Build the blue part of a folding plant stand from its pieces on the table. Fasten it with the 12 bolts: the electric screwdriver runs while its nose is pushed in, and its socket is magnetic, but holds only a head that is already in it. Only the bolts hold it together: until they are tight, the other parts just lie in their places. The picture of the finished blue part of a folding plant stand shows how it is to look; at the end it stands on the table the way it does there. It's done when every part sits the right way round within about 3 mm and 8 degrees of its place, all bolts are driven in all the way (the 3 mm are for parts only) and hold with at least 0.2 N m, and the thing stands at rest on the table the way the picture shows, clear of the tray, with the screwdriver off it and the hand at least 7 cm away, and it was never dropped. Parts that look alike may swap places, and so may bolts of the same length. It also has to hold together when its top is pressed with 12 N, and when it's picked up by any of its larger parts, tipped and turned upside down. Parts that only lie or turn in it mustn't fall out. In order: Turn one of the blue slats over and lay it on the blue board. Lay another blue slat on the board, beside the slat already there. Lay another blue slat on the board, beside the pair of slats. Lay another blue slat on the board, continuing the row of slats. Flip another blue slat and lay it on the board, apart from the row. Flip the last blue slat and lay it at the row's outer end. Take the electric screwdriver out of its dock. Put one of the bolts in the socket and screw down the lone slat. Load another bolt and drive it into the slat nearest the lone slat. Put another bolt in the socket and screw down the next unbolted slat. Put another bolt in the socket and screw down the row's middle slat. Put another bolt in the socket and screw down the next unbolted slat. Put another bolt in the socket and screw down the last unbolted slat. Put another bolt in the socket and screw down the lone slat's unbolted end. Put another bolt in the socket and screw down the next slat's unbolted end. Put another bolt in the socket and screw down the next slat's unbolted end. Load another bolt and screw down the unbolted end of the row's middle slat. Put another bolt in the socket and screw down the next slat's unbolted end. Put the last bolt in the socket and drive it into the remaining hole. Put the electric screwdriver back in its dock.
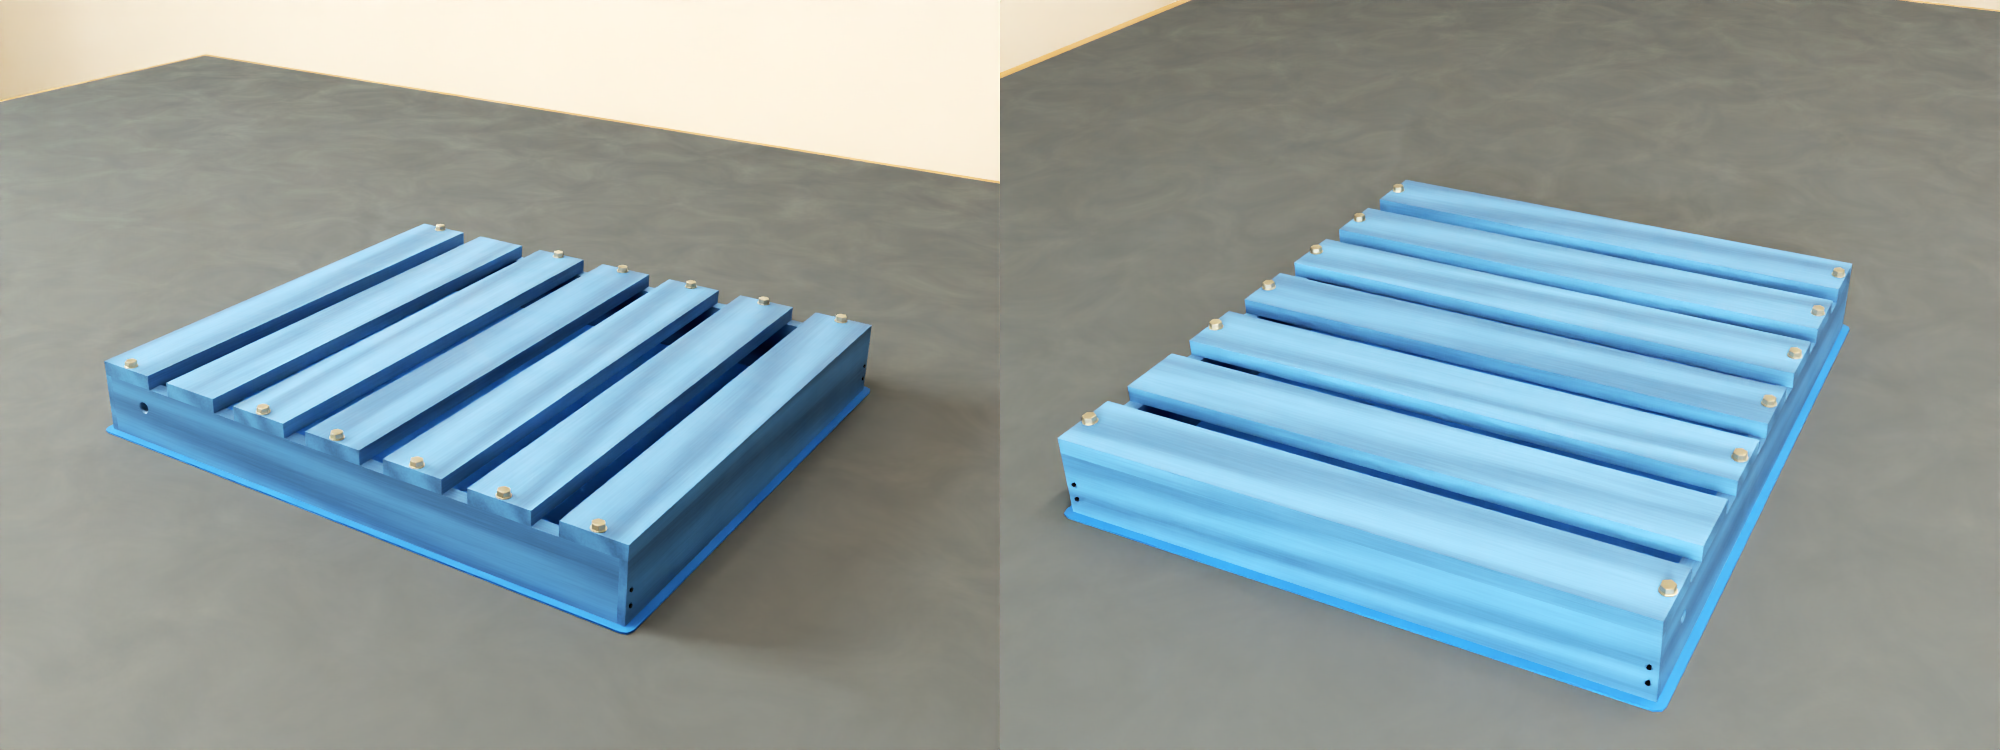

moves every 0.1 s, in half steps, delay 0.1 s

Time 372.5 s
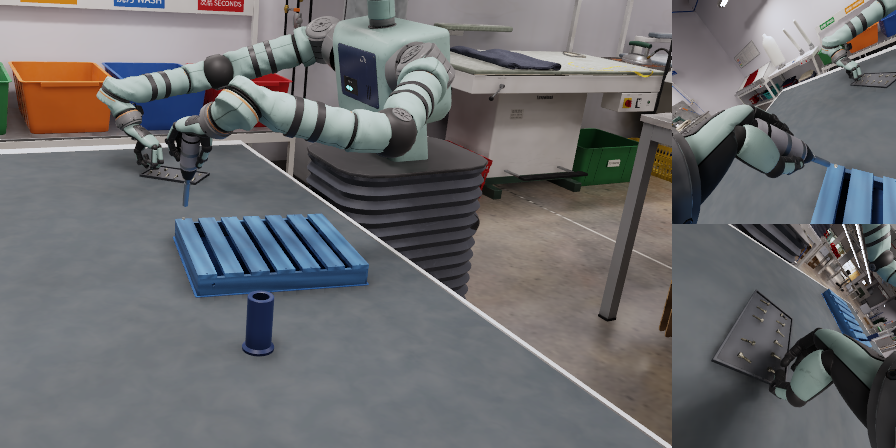C520 R395638697501600500586499449001t515529590i515549591m506537563e430581750 L441594585486592536591526467026t513482604i520444605m505444605e535573585

R504506502
R504504502 Lt502474492
hold
R502502504
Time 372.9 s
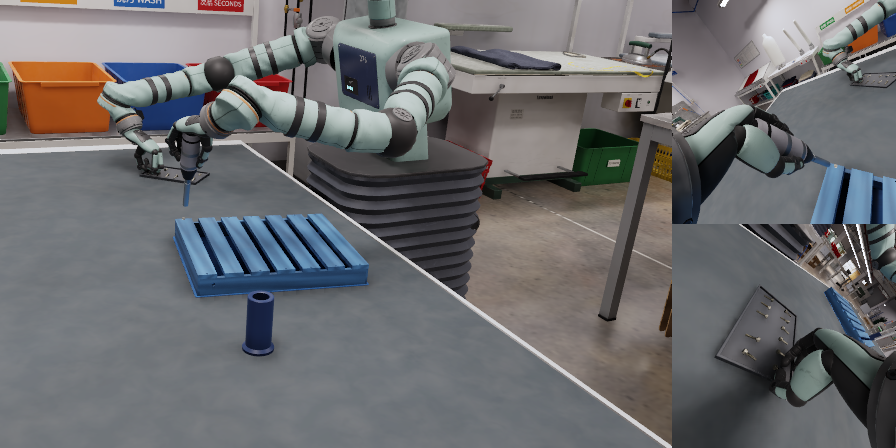C520 R395640697501600500586499449000t515530590i515549591m506537563e430582749 L442594585486592536591526467026t513482604i520444605m505444605e535573585

hold
Rt500499502
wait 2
R502504504t499498502
Rt499503501i500496500
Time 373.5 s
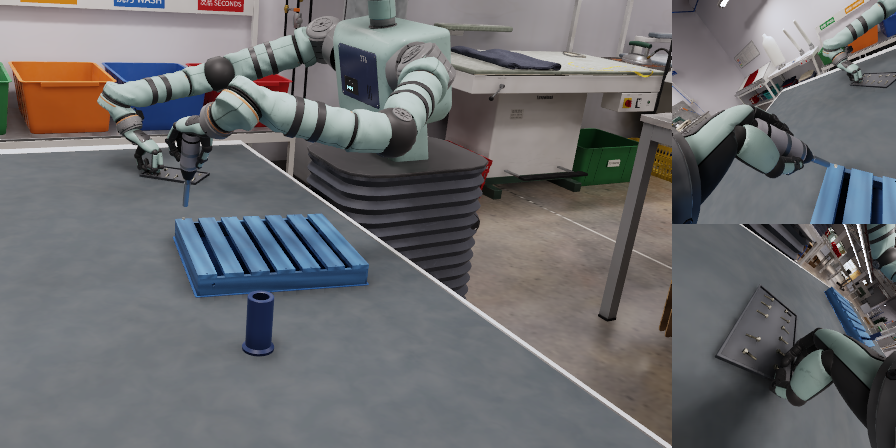C520 R395640697501600500586500449000t515531589i515549591m506537563e430581749 L442594585486592536591526467026t512482604i520444605m505444605e535573585

Rt500503501
R504504502t500503501i501495500
Rt500502502i501496500
Rt500498501i500499499
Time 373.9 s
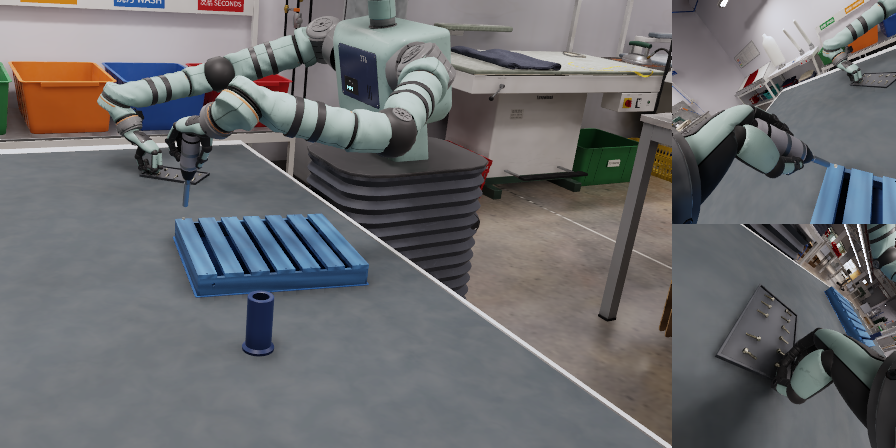C520 R395640697501600500586500449000t515534590i516545592m506537563e431582749 L442594585486592536591526467026t512482604i520444605m505444605e535574585

R502504504t500500499i500498498m500500498
Rt500500499m500500497
Rt500501500i501497499
Rm500500497
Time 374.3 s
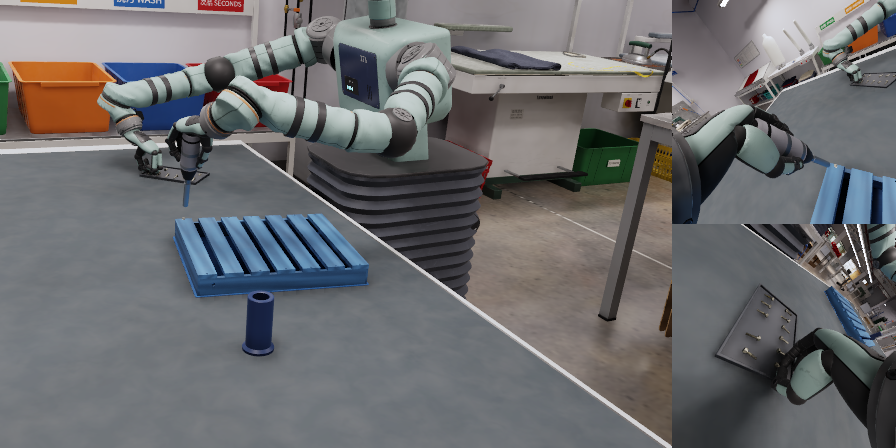C520 R395640697501600501586500449000t515534588i516545591m506537560e431582749 L442594585486592536591526467026t512482604i520444605m505444605e535574585

hold
Rm500500498
R502500504 L502496506500502502500
R502496504i500498499 L504496512498504504500
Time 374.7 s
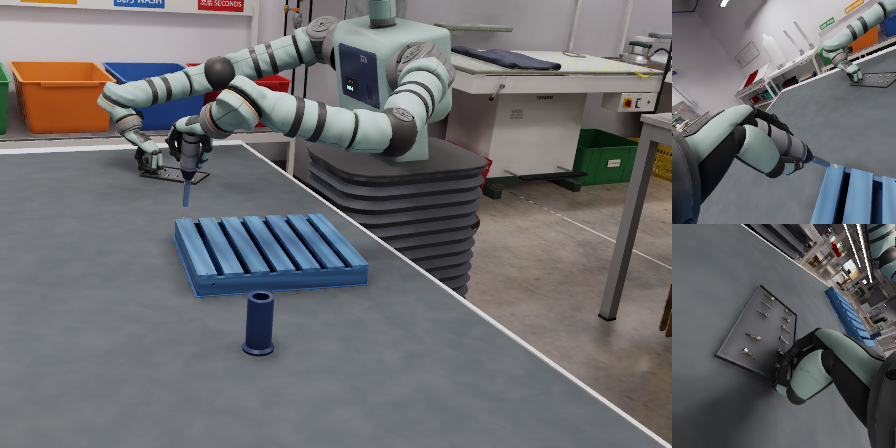C520 R395640697501600501586500449000t515534589i516545592m506537558e431582749 L442594585486592536590527466026t512482604i520444605m505444605e535574585

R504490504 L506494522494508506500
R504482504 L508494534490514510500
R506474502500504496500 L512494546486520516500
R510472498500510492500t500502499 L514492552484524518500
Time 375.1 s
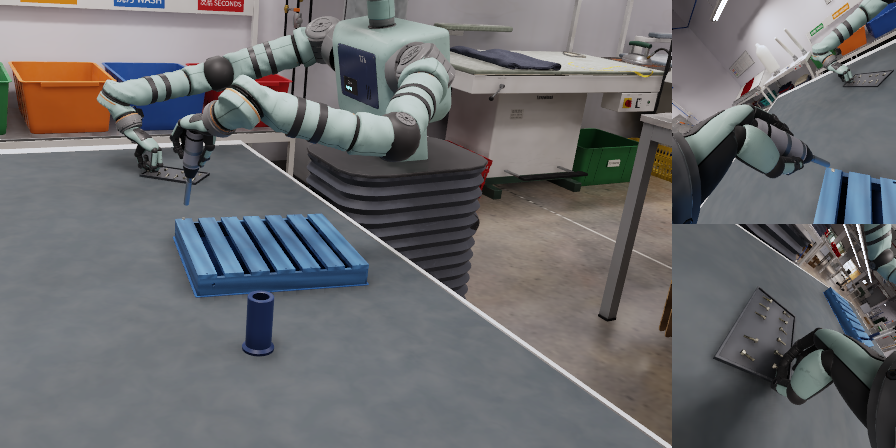C520 R395637697502600501585499448000t515533590i516544591m506537557e430581751 L443594591482594530584531455026t512482604i520444605m505444605e538576584

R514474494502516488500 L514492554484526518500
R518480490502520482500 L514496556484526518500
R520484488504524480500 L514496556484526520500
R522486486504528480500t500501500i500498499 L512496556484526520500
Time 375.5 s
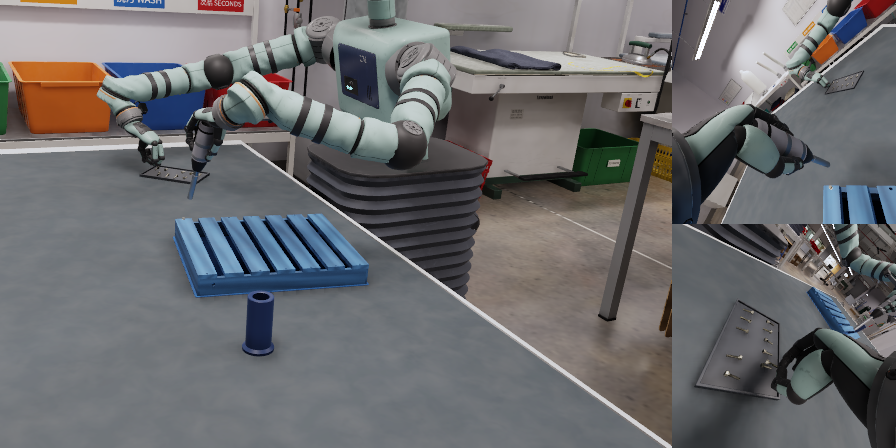C520 R399633694514599502576490436000t515534589i516544591m506537557e430580751 L445594603473594522568535436026t512482604i520444605m505444605e541580585

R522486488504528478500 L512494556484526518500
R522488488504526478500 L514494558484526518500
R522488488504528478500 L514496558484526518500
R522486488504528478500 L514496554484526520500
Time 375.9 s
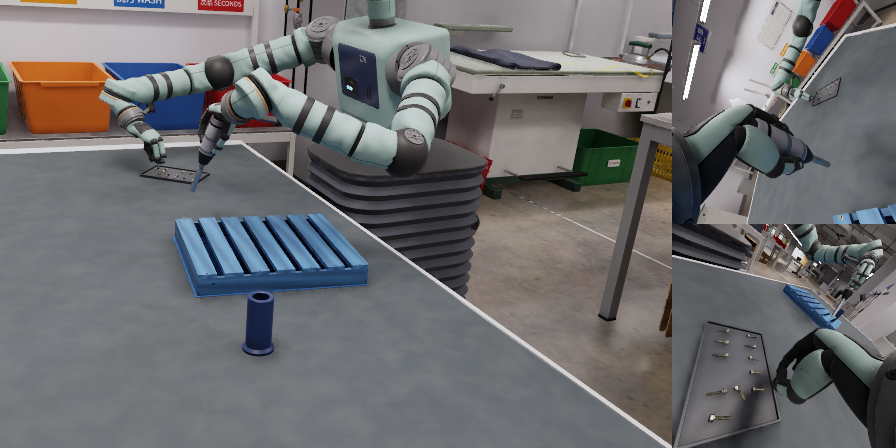C520 R404631691531595501558482420000t515534590i516543591m506537557e430582754 L448594615464592516549534420026t512482604i520444605m505444605e542584586

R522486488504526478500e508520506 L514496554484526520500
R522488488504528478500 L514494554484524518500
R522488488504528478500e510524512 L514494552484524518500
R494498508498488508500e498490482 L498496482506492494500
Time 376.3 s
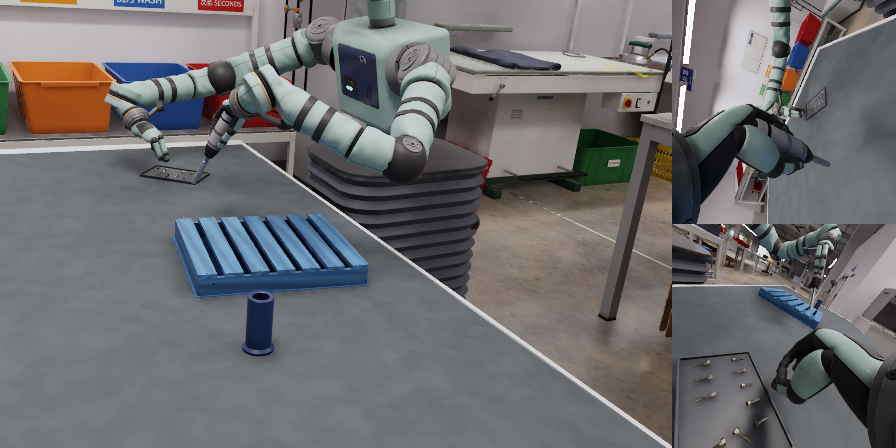C520 R409628688546589496536477410000t515534590i516543591m506537557e432587758 L450594626453587512528528408026t512482604i520444605m505444605e541588588

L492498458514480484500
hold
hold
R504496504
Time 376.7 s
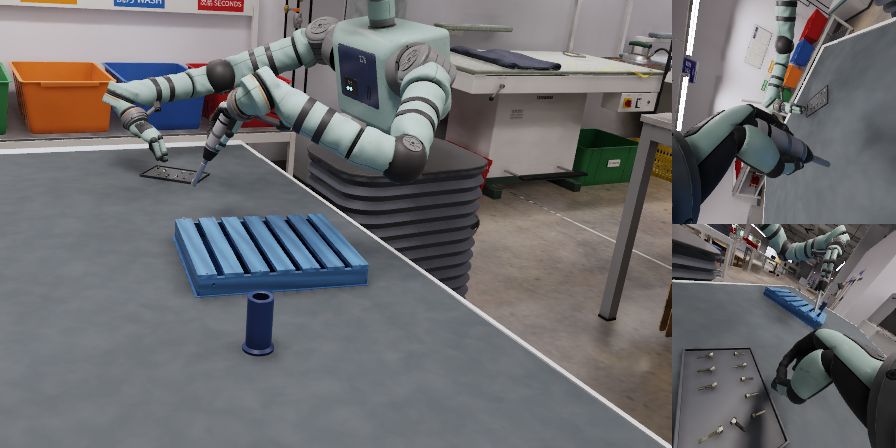C520 R406629689540592499547479414000t515534590i516543591m506537557e431584755 L449594621458590514538531413026t513482604i520444605m505444605e541586587

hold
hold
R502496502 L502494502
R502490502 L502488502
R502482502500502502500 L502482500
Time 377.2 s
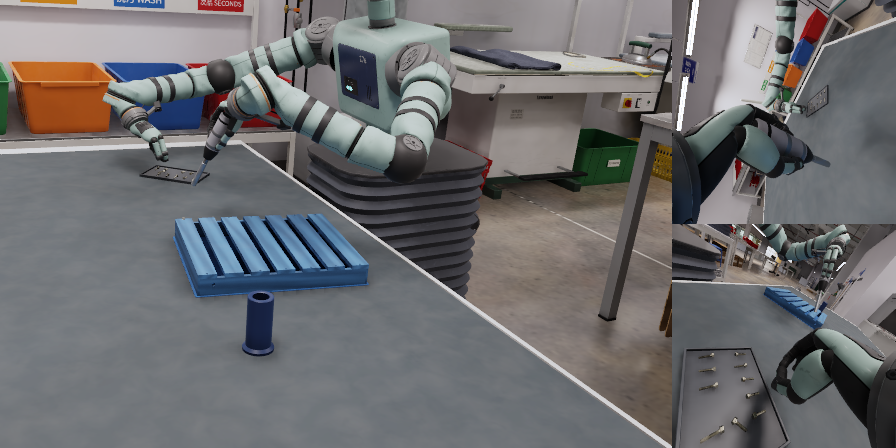C520 R406629689540592499547479414000t515534590i516543591m506537557e431584755 L449594621458590514538531413026t513482604i520444605m505444605e541586587

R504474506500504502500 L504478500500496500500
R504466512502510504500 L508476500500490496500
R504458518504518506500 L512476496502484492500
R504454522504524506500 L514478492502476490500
